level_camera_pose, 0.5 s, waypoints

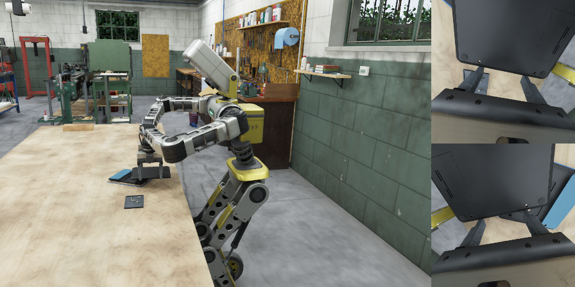R -313 565 1549, 1 100 4, -98 1 -18, 80. L -281 562 1384, 2 100 -6, 98 -1 18, 80. Base. Camera 1395, 1 28 96, 100 -2 0
R422641637501600504402501482080 L430641596502600494598499518080 B500500500

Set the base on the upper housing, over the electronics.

R423641632501600499402501480080 L430640598501600498598499521080
